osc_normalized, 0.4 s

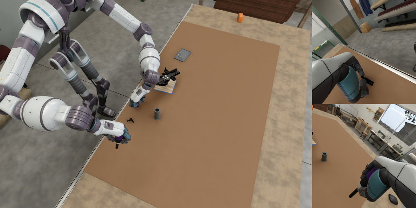R 719 -559 1093, 1 0 -100, 91 42 1, 25, tips 22 37 152, 33 82 154, 9 83 153. L 590 -148 782, 1 -1 -100, 40 91 0, 1, tips 25 -43 132, 27 -74 133, 9 -54 89. Base. Camera 1093 -922 2033, -25 54 -80, 91 42 0

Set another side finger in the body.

[0.000, 0.000, 0.000, 0.000, 0.000, 0.000, 0.83, 0.000, 0.000, 0.000, 0.000, 0.000, 0.000, 0.000, 0.000, 0.000, 0.001, 0.005, -0.007, 0.000, 0.000, 0.000, 0.95, 0.000, -0.022, -0.003, -0.002, 0.014, 0.000, 0.000, 0.001, 0.002, 0.000, 0.000, 0.000]
